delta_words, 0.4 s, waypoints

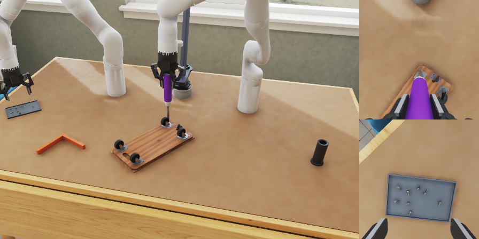R -727 781 1301, 0 100 0, 80 0 60, 85. L -45 656 1191, -2 100 0, 98 2 -22, 36. Camera 868, 0 57 82, 100 0 0

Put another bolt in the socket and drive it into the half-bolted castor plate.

R away 1 tipaway 0 open 1 L left 1 down 1 near 1 tipaway 0 close 10
